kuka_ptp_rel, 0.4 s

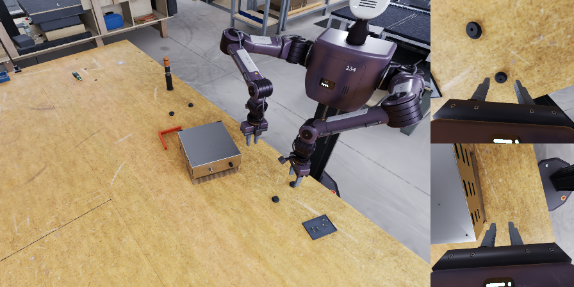R joints 107 51 -116 116 -75 4 97, 422 -218 900, 0 0 -100, -83 56 0, 27. L joints 102 6 -128 98 -53 7 135, 421 11 804, 0 0 -100, -71 -70 0, 55. Torso joints 707. Base. Camera 1230 158 1748, -58 -42 -70, -59 81 0

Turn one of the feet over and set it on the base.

L: PTP_REL {A1 -3.15, A2 -0.63, A3 -1.49, A4 -2.59, A5 1.44, A6 -1.64, A7 -1.51}
L: GRIP(45.7)
